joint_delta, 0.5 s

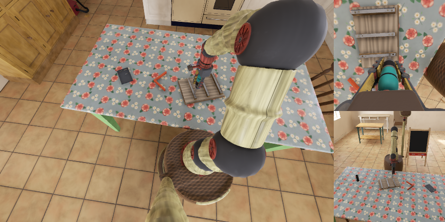R joints 23 -4 35 106 0 43 73, 443 -177 926, 1 0 -100, -99 10 -1, 34. Torso joints 155. Base. Camera 30 171 1623, 38 -13 -91, -31 -95 0

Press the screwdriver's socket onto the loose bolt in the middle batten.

R486563482442479575528466 B500500500
